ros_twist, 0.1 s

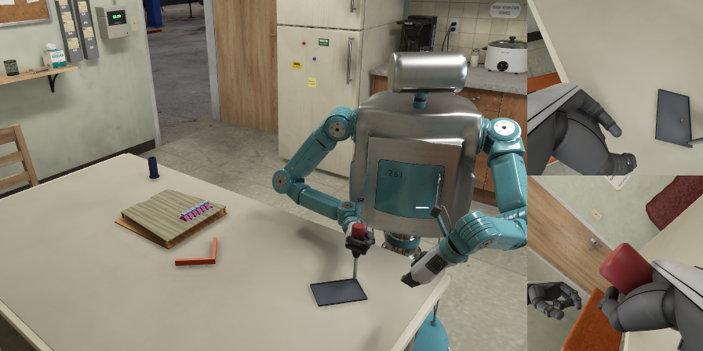R 396 -61 150, 49 87 0, 87 -49 -5, 0, tips 34 65 102, 20 39 66, 6 39 65. L 510 35 178, -66 -34 -68, -74 44 50, 14, tips 15 -26 124, 15 -68 125, 7 -44 74. Base. Camera 1505 21 899, -85 -32 -43, -34 94 -3

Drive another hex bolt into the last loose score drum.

right_twist: {linear: {x: -0.027, y: 0.000, z: 0.000}, angular: {x: 0.00, y: 0.00, z: 0.52}}
right_gripper: {position: 0.000}
right_thumb: {thumb_x: 0.000, thumb_y: 0.000, thumb_z: 0.000}
right_index: {index_x: 0.000, index_y: 0.000, index_z: 0.000}
right_middle: {middle_x: 0.000, middle_y: 0.000, middle_z: 0.000}
left_twist: {linear: {x: 0.000, y: 0.000, z: 0.000}, angular: {x: 0.00, y: 0.00, z: 0.00}}
left_gripper: {position: 0.014}
left_thumb: {thumb_x: 0.000, thumb_y: 0.000, thumb_z: 0.000}
left_index: {index_x: 0.000, index_y: 0.000, index_z: 0.000}
left_middle: {middle_x: 0.000, middle_y: 0.000, middle_z: 0.000}
cmd_vel: {linear: {x: 0.000, y: 0.000}, angular: {z: 0.00}}
